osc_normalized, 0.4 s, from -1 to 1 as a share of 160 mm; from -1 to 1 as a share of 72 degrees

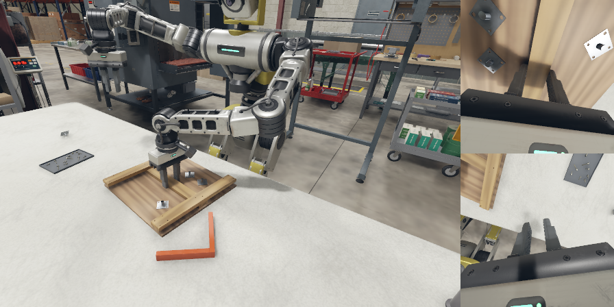R 401 -292 261, 0 0 -100, 57 -82 0, 22. L 438 12 20, 0 -1 -100, 100 -10 0, 35. Base. Camera 857 521 481, -73 -49 -48, -58 82 4

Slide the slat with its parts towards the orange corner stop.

[0.000, 0.000, 0.000, 0.000, 0.000, 0.000, 0.59, -0.001, 0.009, 0.000, 0.000, 0.000, 0.000, 0.55, 0.000, 0.000, 0.000]
